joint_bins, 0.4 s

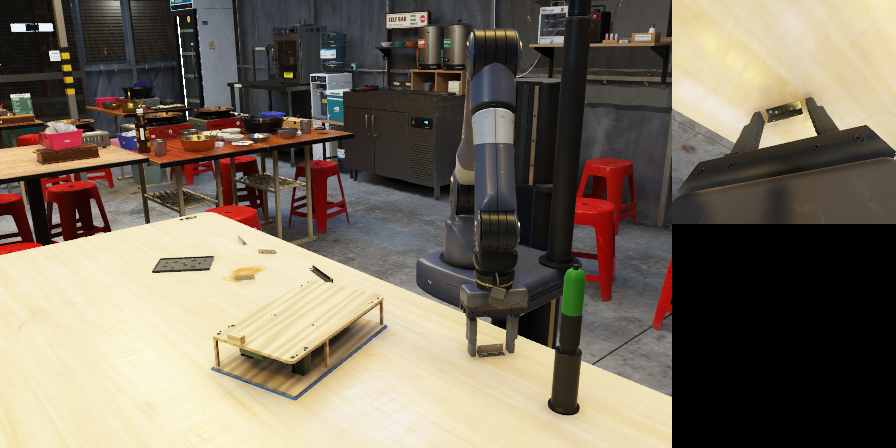R joints -44 38 107 0 35 -15, 326 259 775, 1 1 -100, 85 -53 0, 62. Torso joints 430. Base. Camera 1183 888 1332, -60 -75 -29, -78 63 -3

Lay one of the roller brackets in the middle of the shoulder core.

128 128 128 128 128 128 26 128 128 128 128
